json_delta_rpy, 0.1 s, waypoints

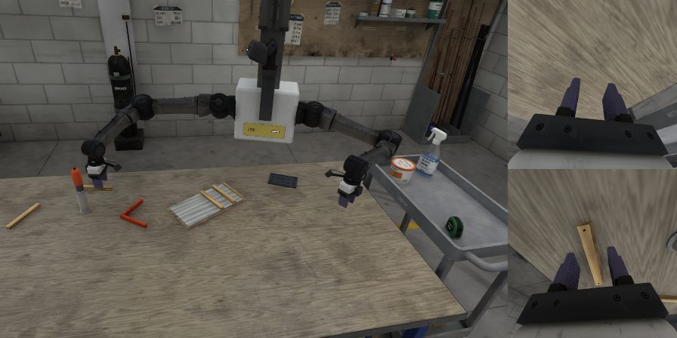R 366 -739 47, 0 0 -100, 100 10 0, 47. L 465 371 139, 0 0 -100, -73 68 0, 39. Base. Camera 1576 2 969, -84 -2 -54, -7 100 6

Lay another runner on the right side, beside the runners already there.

{"right": {"position": {"x": -0.8, "y": -6.1, "z": -12.9}, "rotation": {"roll": -0.6, "pitch": 0.1, "yaw": 0.6}}, "left": {"position": {"x": 0.5, "y": -0.2, "z": -0.4}, "rotation": {"roll": 0.5, "pitch": 0.1, "yaw": 0.3}}}
